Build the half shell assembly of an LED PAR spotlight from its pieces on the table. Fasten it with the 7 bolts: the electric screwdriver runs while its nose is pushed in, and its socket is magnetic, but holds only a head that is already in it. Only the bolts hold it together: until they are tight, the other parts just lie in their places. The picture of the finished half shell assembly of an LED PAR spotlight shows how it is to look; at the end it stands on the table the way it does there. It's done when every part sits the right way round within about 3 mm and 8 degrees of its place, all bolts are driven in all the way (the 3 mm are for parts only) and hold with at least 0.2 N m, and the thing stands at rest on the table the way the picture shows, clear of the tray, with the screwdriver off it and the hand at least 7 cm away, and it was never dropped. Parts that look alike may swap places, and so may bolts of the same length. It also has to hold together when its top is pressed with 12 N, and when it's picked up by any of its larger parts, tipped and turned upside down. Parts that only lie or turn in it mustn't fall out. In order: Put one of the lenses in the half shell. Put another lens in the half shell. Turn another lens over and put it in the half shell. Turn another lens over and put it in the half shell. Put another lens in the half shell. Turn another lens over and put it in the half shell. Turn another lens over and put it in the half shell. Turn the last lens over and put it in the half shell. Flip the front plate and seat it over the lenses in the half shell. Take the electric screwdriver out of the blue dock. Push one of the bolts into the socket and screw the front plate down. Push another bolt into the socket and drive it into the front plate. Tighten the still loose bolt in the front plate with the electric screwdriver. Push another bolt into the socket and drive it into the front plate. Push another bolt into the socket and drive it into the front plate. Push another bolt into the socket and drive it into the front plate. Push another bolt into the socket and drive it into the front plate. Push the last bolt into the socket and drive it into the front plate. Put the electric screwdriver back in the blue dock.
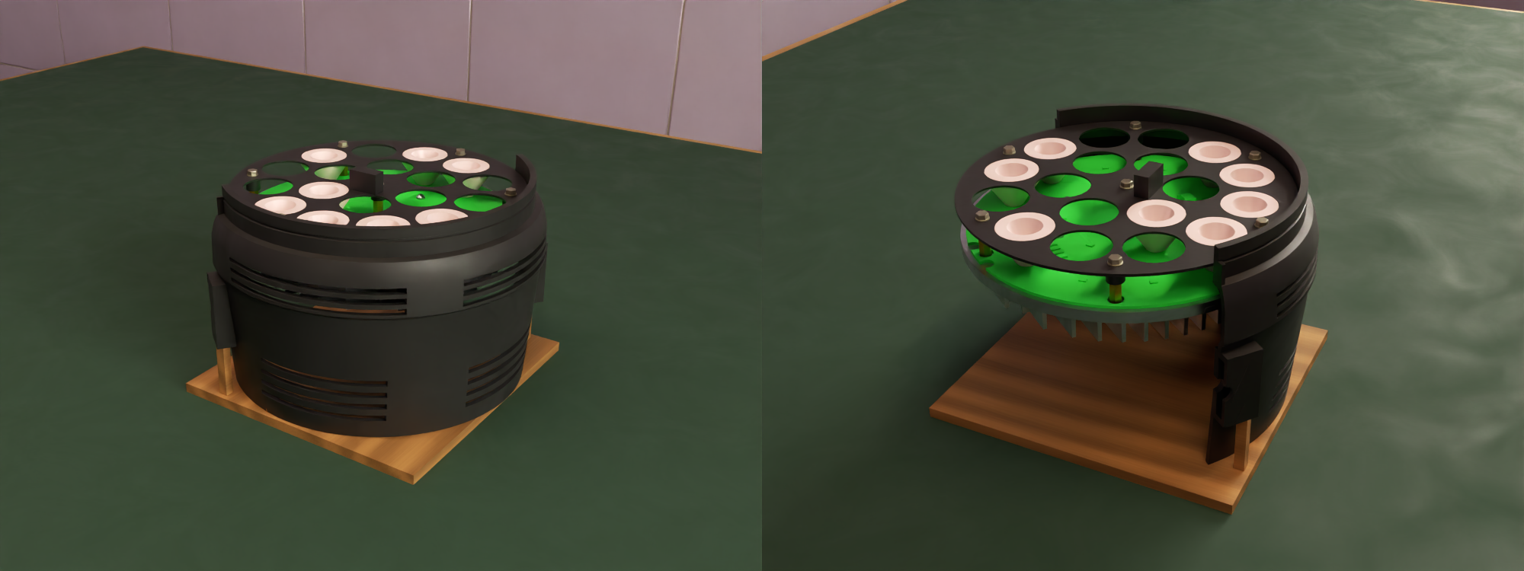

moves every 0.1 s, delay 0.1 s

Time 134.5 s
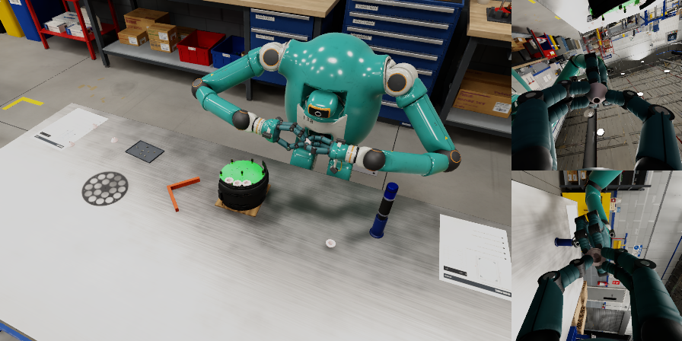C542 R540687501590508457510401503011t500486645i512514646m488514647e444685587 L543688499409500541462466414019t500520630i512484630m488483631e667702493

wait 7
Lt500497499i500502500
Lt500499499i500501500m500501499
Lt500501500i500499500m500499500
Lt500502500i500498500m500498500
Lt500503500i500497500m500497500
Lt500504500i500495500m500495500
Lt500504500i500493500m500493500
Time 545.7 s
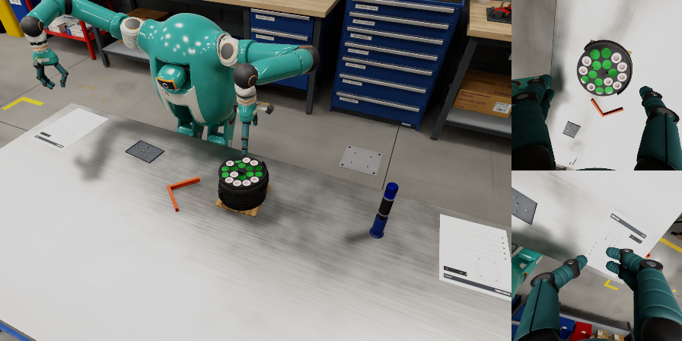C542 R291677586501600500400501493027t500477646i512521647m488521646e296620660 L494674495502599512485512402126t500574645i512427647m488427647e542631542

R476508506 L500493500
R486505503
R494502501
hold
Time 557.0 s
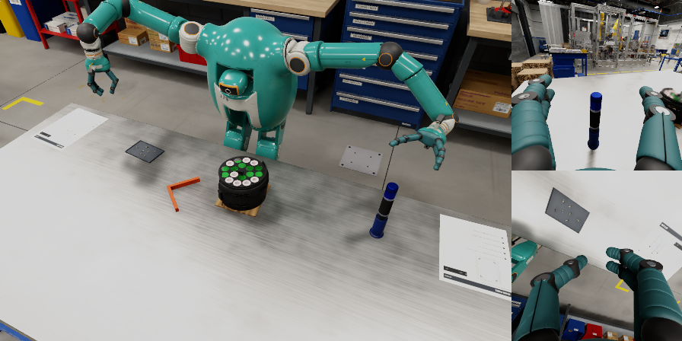C542 R347680577500600500400500494027t500477646i512521647m488521646e360620651 L622674465431500427427500569122t500569647i512430648m488431648e613630543

L494529500500495500500t500481504i500515504m500515504
L493534500500494500500t500480502i500516503m500516503
L492536500500494500500t500491500i500508501m500508501
L492537500500494499500t500489499i500509500m500509500
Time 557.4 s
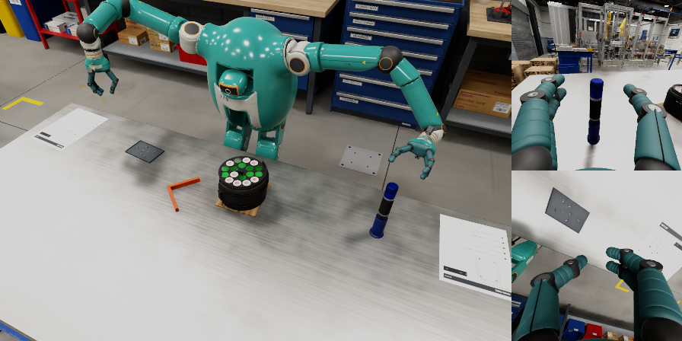C542 R347680577500600500400500494027t500477646i512521647m488521646e360620651 L619688465437500422422500563081t500546651i512448652m488448652e615635543

L492536499500495499500t500497498i500504498m500504498
L491534496500495500500t500490497i500509498m500509498
L490531492500496500500t500494496i500506497m500506497
L489528488t500487494i500512496m500512496
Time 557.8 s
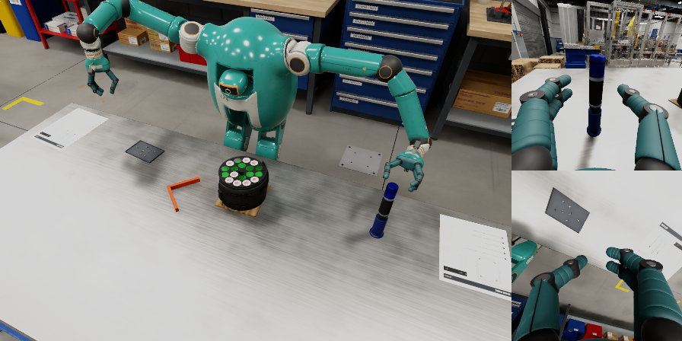C542 R347680577500600500400500493027t500477646i512521647m488521646e360620651 L616702463443500418418500557062t500537648i512458650m488458650e616644543

L488523484501499500500t500504497i500503497m500502497
L487517482
L487512482t500506500i500499499m500499499
L488506482i500501500
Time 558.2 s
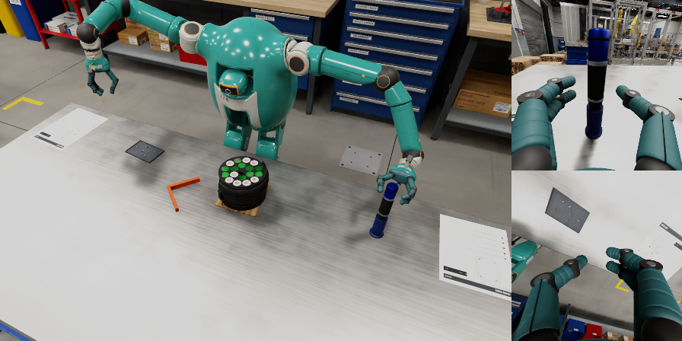C542 R347680577500600500400500494027t500477646i512521647m488521646e360620651 L610711456444500417417500556061t500539645i512462647m488461647e615652541

L489502483i500501500m500501500
L490501485t500494500i500504500m500504500
L491500488t500489499i500508499m500508499
L493500491t500483497i500513498m500512498
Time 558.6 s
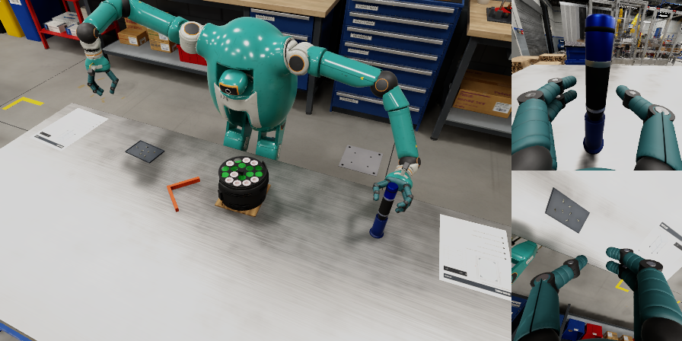C542 R347680577500600500400500494027t500477646i512521647m488521646e360620651 L606711449444500417417500556051t500533645i512466646m488465646e613654539

L496500495t500502500i500500501m500500501
L499500498i500496501m500496501
Lt500509502m500495501
hold
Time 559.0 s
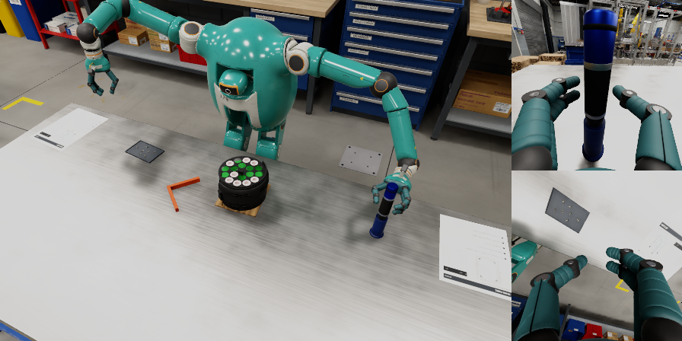C542 R347680577500600500400500493027t500477646i512521647m488521646e360620651 L605711448444500417417500556051t500534645i512467647m488466647e613654539

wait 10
Lt500498500i500502500m500501500
L501500502t500492498i500506499m500506499
L502500502t500486497i500511498m500511498
Lt500484496i500513497m500513497
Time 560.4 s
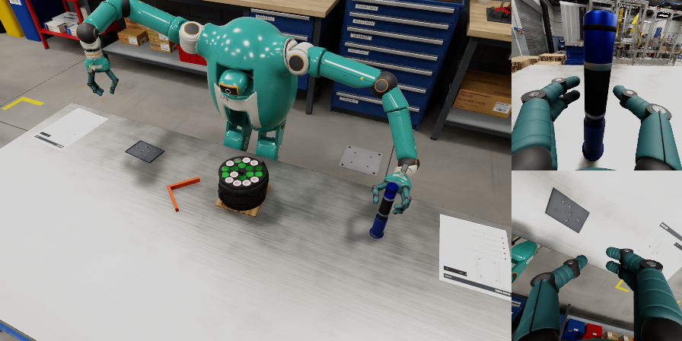C542 R347680577500600500400500493027t500477646i512521647m488521646e360620651 L605711449444500417417500556039t500528644i512472646m488471646e613654539

Lt500504502i500497501m500498501
Lt500509503
Lt500510502i500493502m500493502
Lt500504500i500497500m500497500
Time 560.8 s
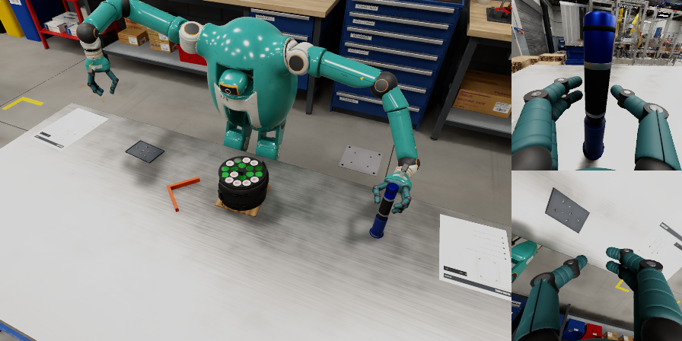C542 R347680577500600500400500494027t500477646i512521647m488521646e360620651 L605711449444500417417500556045t500532646i512469647m488470647e613654539

Lt500500499m500499500
Lt500499500
Lt500499500
Li500501500
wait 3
Lt500497500i500502500m500502500
Lt500495500i500505500m500505500
Lt500495500
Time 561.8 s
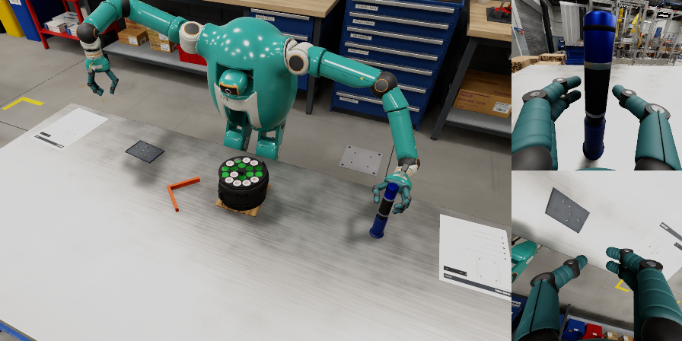C542 R347680577500600500400500493027t500477646i512521647m488521646e360620651 L605711449444500417417500556042t500530646i512471646m488470647e613654539

Lt500495500i500504500m500505500
Lt500495500i500504500m500505500
Lt500495500i500504500m500505500
Lt500499500i500504500m500505500
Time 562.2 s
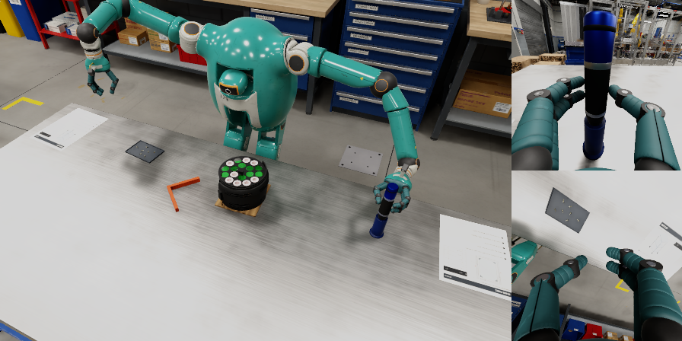C542 R347680577500600500400500494027t500477646i512521647m488521646e360620651 L605711449444500417417500556032t500525646i512475647m488475647e613654539

Lt500492498i500505499m500505499
Lt500482493i500512496m500512496
Lt500474489i500518494m500519493
Lt500475489i500519493
